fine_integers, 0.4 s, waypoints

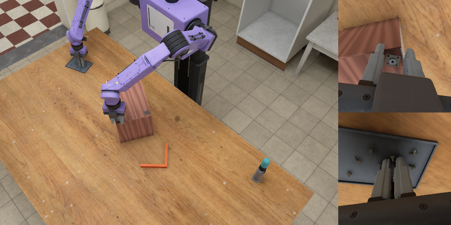R 429 -425 777, 11 10 -99, -68 73 0, 8. L 574 192 955, 0 0 -100, 66 -75 0, 33. Base. Camera 929 951 2122, -39 -44 -81, -74 67 0
42870,-42492,77691,-11052,27945,828,794,57390,19194,95489,-29327,-11149,-10,3294,0,0,0

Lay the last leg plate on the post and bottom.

42884,-42499,77648,-11049,27933,813,899,57404,19192,97974,-29326,-11153,-6,5594,15,0,-1
